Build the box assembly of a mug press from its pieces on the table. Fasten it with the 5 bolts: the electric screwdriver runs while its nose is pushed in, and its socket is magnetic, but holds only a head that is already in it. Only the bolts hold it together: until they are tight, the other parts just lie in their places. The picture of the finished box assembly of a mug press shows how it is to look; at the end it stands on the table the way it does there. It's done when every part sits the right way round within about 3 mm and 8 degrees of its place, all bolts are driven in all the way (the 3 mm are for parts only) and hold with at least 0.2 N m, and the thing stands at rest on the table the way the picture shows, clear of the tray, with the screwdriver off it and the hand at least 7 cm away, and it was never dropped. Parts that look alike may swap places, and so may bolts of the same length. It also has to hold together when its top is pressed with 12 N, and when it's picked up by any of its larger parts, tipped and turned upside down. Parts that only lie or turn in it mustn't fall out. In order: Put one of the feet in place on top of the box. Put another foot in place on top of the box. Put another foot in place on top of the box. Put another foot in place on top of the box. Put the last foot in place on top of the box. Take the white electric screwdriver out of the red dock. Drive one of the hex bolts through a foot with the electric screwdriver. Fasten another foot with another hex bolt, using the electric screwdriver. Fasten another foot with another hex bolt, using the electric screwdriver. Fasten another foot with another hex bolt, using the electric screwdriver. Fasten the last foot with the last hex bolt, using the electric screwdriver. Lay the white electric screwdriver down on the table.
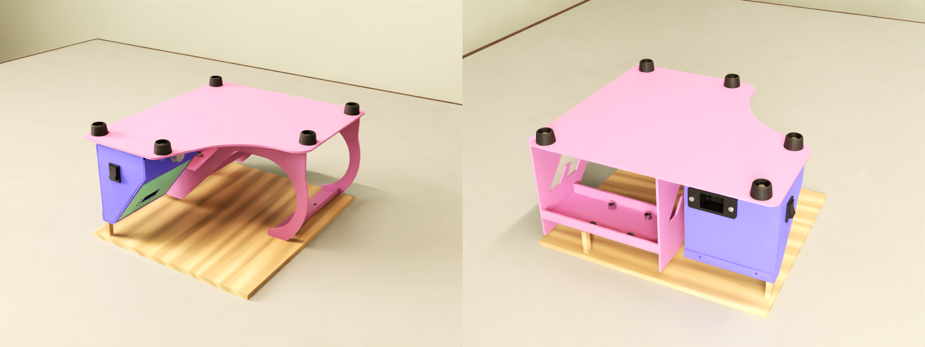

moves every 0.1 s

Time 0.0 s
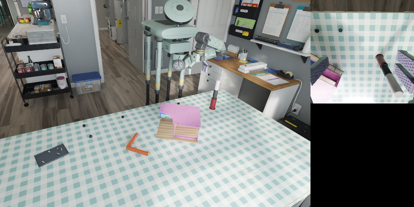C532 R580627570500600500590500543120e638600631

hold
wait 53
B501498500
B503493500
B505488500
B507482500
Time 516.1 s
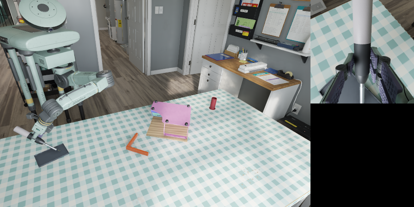C532 R348671439441580506511500599030e429618514

R502504500
hold
hold
hold
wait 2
R502498500499500501500
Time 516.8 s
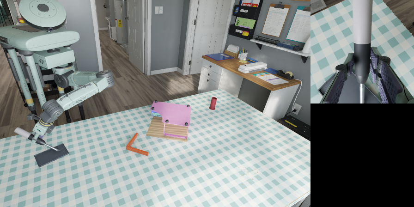C532 R349672439442581506510500599030e429618514

R504497500497498501500
R506497501492494501500
R507498502486490501500e512495536
R509498503481487501500
R511498504479486502500
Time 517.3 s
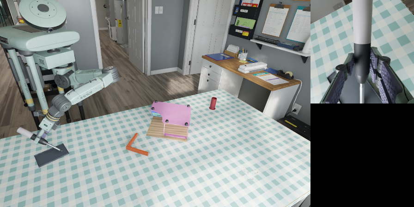C532 R353672440441578477494524597030e434617528

R512497506478489504500
R512497508477493505500
R513497510476496506500
R514498511476499507500e505550553
R515500510476500506500
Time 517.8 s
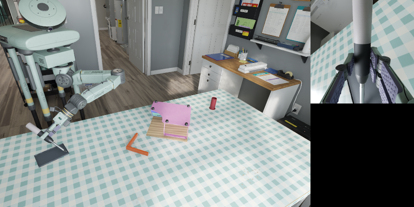C532 R360670444437552443480561577030e440632557

R513503508477499505500
R510504504482494505500
R505502499487491503500e494514521
R500504499491493498500
R497507500495497493500
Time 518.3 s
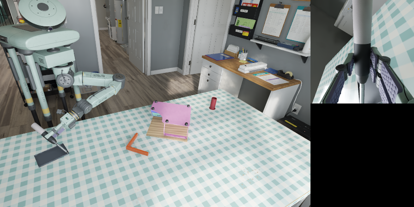C532 R363673445441532426471578556030e437649573

R498508501497499493500
R499507501498500494500
Re502491497
hold
hold
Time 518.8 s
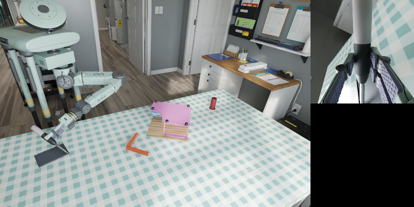C532 R362675446444534425477581553030e439642571

hold
hold
hold
R503500499501500499500
R505501501504504497500e501497497
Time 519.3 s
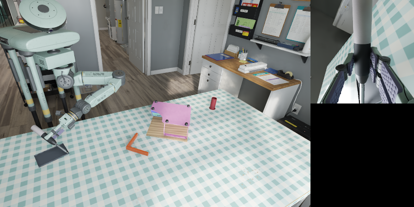C532 R362675446443535426478581555030e439642571

R506501502509509495500
R507500503515513493500e503499483
R507500503520516491500
R506500502523517489500
R504500500525516488500e502459446
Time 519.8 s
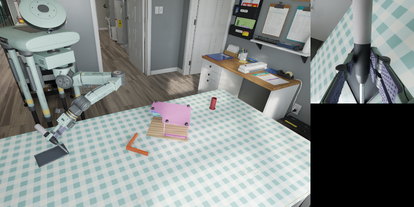C532 R364675447436565459509559580030e440636558

R503499497526514488500
R502499497526514488500
R502499497525514488500
R502500497526515488500e479472435
R501500498526515488500
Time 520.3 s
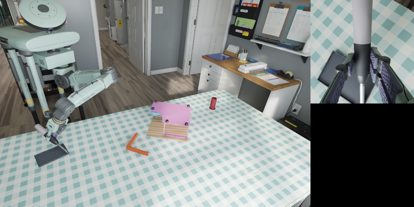C532 R364675446451586511541512591030e433617525

R501500498525515488500
R502500498525515488500
R501500497525514488500
R501501498522512490500e465501452
R501501499517509492500
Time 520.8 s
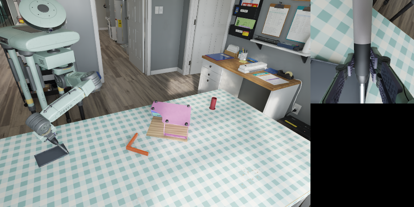C532 R363675445478580555558465574030e414614495

R500499500
R499498501
R497497501496498503500
R493497500492494504500
R489495499486489507500
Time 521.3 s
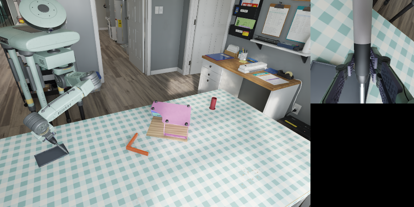C532 R361675445475583550556470577030e413613494

R486493498481485509500e530504538
R489492498483487509500
R493493498489491507500
R497496499495495504500
hold
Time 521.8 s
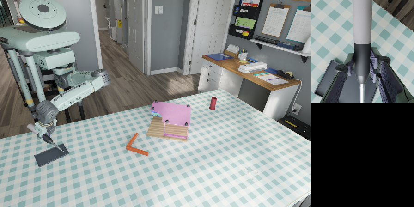C532 R357672445458587526543494590030e424614509

hold
hold
hold
hold
hold
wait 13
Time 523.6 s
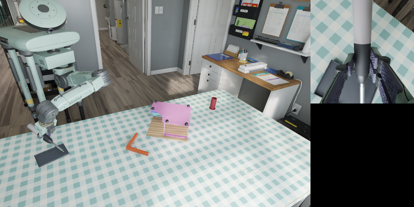C532 R357672445458587526543494590030e425614509

hold
hold
hold
hold
hold
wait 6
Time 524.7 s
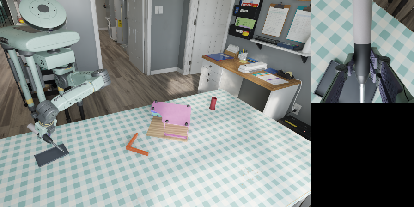C532 R357672445458587526543494590030e425614509

hold
hold
hold
hold
hold
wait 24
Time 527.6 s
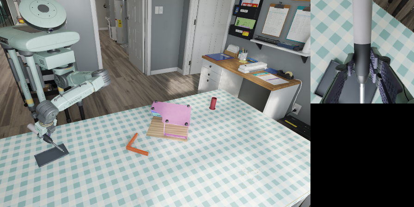C532 R357672445458587526543494590030e425614509

hold
hold
hold
hold
hold
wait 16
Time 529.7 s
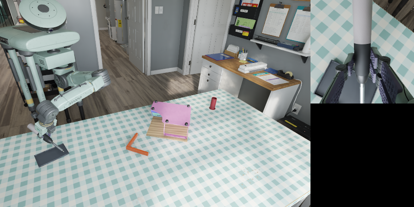C532 R357672445458587526543494590030e425614509

hold
hold
hold
hold
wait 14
R503499503499502499500
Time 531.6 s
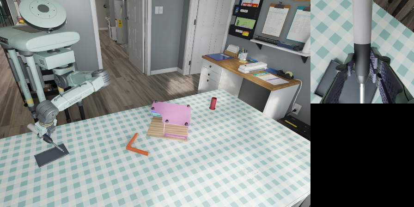C532 R357672445458587526543494590030e425614509

R507498508498504497500
R514496516497507495500
R522495523497511493500
R530493530496515491500
R535492536496518489500e506483531
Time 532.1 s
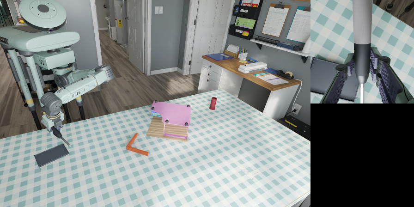C532 R367671454472593526557494582030e428610517

R539491537498519488500
R544491536499520488500e504484533
R546490535500520488500
R546490534501520488500e502486534
R547488532502520488500
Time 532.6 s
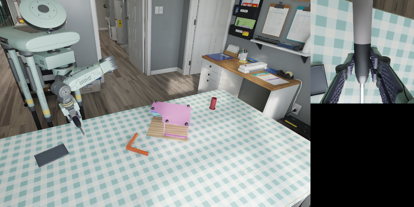C532 R390666473503596526580482557030e431602536

R548485529504519488500
R547484528505518489500e497489531
R549484529506519488500
R548482528506519488500
R547478526507518488500e493488532
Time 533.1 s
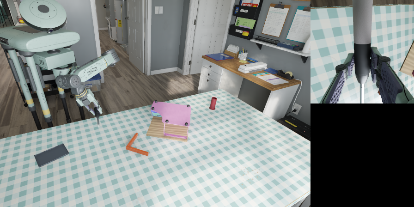C532 R419657488536590526589459520030e431597555

R547475524509517488500
R549474524510517488500
R548473523511517488500e488489529
R547472521512516488500
R546468518513516487500e484486524
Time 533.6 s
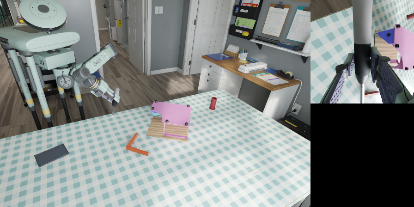C532 R443645499560576526580441488030e426592571

R546464517514516487500e490494522
R544465514515516488500e494500519
R546468513518516488500e497505517
R547472511520515488500e499507513
R548474508523515488500e504512511
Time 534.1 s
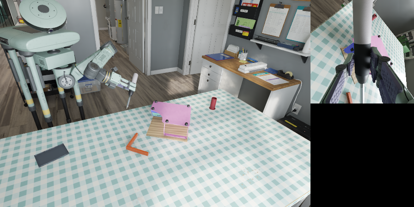C532 R471626506584550524553437444030e423592581

R545476504524515488500e506514506
R543478501526514488500e505512504
R539480498527512489500e507513500
R535482495527510489500e510517498
R530488492527508489500e512521495
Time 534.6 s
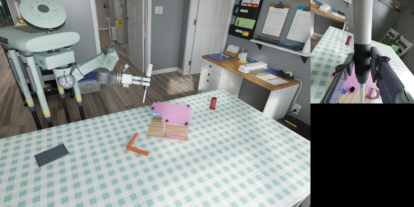C532 R492616504596519521526465410030e427599582

R526496491527506490500e511517493
R519504490524504491500e510514492
R513510491521503492500
R508512491515502495500e505505492
R505509494510501497500
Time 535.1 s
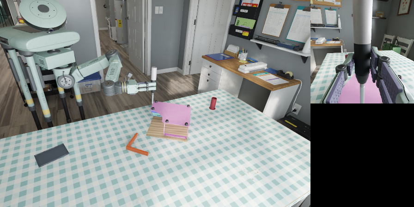C532 R500620500598497518518497402030e431605578

R502505496505501498500
hold
hold
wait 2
R500500500
hold
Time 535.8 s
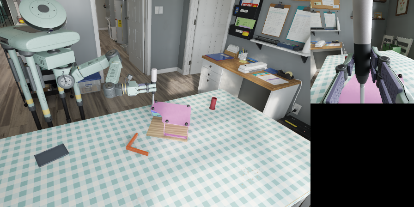C532 R500621499598495517517500401030e431606577

hold
hold
hold
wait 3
R500503501
R500508501
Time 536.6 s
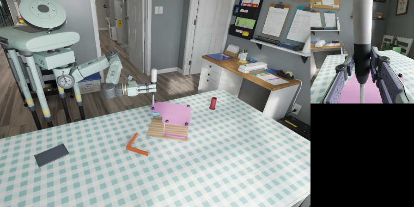C532 R500621499598495517517500401030e432606577

R500509501
R500507500
R500505500
R500505500
hold
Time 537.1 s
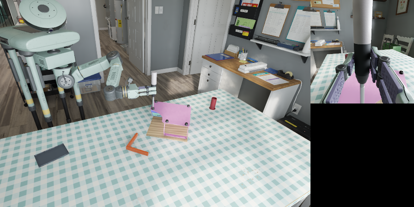C532 R500626499598495517517500401030e432608577

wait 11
R500500501
hold
hold
hold
R499500500
hold
R500500499
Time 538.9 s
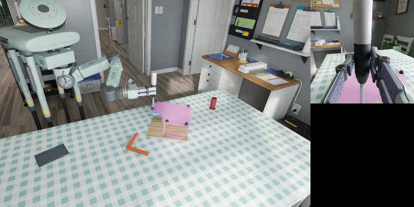C532 R500626499598495517517500401030e432608577

hold
R501499500
R500499501
hold
R499499500
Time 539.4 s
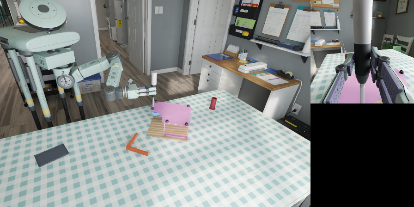C532 R500626499598495517517500401030e433609577

R499499499
hold
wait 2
R500500500
R500501500
hold
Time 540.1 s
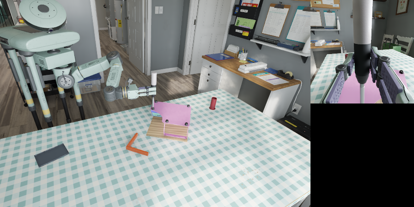C532 R500626499598495517517500401030e433609576

hold
hold
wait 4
R500499499
hold
R500501499
